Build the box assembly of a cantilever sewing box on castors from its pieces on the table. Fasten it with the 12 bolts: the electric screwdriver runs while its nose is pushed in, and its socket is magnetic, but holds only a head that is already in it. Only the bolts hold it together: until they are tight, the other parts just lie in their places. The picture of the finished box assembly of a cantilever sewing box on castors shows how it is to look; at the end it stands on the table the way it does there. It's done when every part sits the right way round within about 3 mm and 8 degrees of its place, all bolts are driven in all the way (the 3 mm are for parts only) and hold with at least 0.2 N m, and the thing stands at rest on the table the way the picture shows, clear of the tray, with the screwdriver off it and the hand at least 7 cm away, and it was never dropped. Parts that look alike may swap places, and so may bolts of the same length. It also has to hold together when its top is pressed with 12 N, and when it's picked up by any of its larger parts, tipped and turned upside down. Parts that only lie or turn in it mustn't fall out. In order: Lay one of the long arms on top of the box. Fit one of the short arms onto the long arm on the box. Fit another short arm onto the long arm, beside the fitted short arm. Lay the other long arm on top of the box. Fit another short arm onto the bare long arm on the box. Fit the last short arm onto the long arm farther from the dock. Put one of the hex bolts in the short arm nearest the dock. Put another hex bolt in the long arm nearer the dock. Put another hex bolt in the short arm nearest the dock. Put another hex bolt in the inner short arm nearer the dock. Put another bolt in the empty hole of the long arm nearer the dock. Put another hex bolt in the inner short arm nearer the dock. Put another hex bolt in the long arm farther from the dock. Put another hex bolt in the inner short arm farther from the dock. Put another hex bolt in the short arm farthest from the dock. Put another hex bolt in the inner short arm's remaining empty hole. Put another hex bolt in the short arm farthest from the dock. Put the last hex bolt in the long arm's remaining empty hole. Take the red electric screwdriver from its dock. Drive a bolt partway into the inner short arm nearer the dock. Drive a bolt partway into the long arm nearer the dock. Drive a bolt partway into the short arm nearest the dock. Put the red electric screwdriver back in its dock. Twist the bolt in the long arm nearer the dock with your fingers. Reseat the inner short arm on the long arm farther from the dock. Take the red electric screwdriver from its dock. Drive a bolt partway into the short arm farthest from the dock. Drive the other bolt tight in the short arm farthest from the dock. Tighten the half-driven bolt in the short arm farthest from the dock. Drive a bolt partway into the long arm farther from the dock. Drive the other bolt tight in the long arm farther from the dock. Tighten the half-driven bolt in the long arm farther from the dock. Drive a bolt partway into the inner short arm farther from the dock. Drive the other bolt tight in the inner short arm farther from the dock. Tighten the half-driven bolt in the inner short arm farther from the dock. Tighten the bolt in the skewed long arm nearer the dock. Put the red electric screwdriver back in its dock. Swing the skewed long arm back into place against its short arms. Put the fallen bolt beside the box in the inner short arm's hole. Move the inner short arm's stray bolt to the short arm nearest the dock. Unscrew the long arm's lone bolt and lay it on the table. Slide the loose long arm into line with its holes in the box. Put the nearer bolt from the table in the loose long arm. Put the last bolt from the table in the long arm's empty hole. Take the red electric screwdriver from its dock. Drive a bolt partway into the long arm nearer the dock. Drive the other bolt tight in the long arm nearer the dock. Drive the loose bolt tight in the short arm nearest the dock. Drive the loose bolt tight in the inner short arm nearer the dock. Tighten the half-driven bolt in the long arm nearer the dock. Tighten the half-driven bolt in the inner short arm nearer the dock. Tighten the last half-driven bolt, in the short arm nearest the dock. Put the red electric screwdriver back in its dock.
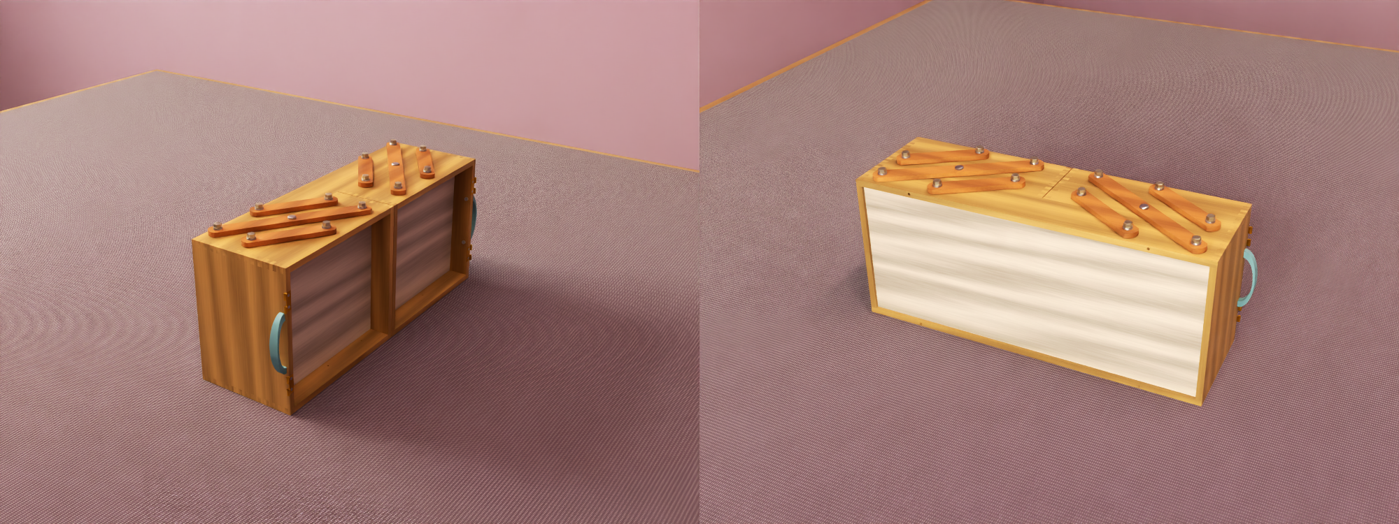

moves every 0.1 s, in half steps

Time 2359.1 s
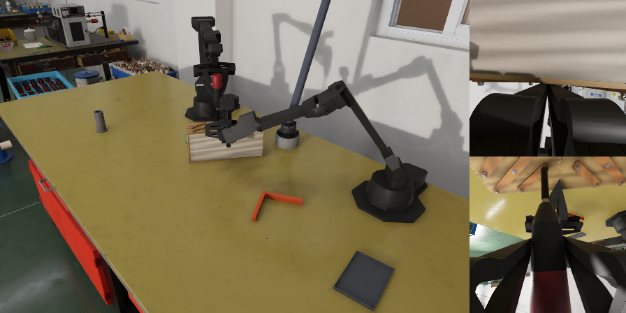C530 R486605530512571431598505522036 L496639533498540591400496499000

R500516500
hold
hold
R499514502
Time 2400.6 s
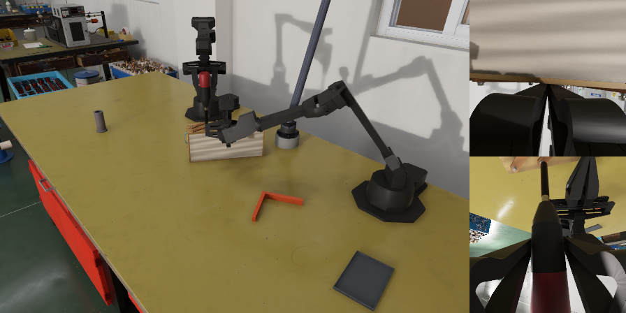C530 R476601520504569428599505511035 L496639533498540591400496499000

R491436496
hold
hold
hold
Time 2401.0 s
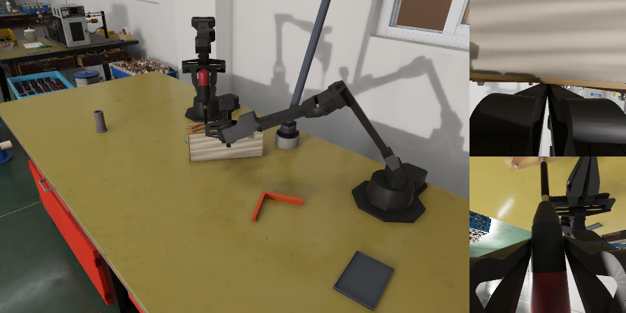C530 R475599520504569428599505510035 L496639533498540591400496499000

hold
hold
hold
hold
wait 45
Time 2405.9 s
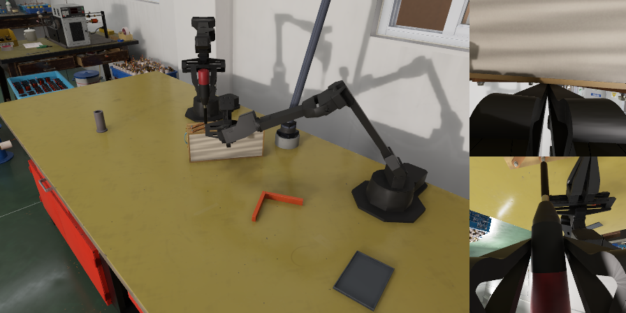C530 R475599520504569427599505510035 L496639533498540591400496499000

hold
hold
hold
hold
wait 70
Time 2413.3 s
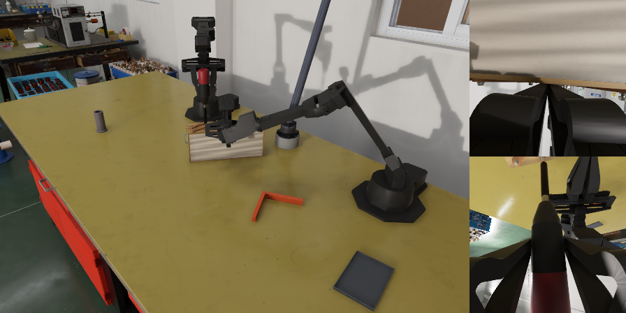C530 R475598519504568427599505510035 L496639533498540591400496499000

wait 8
R500456500487500501500
R502456501485500500500
R504460502
R507464503484498497500
R509470504
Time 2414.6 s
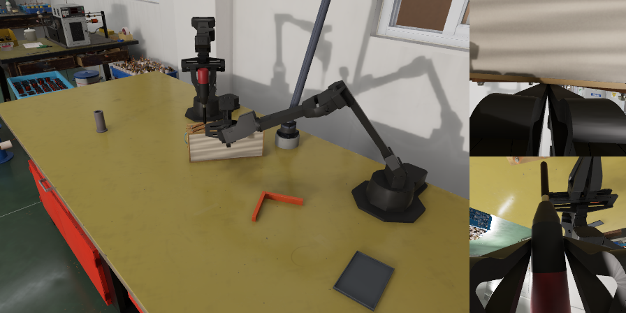C530 R475598519503567426599506510035 L496639533498540591400496499000

R507470503
hold
R505466504
hold
